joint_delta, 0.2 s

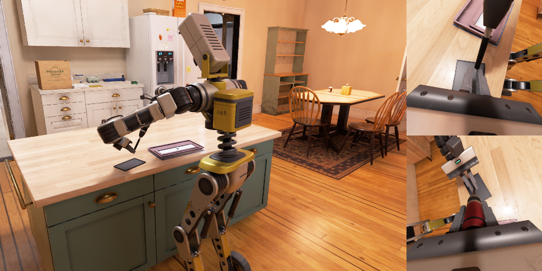R joints 70 19 -70 88 -94 70 -13, 466 62 205, 0 57 -82, 97 -21 -15, 35. L joints 53 49 -70 83 -70 60 -74, 468 162 79, 0 -68 -74, -100 1 0, 9. Torso joints 424. Base. Camera -730 1027 620, 60 -74 -30, -77 -63 2

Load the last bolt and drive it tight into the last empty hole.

R502503503504503502501465 L499501500501500500500501 B500500500
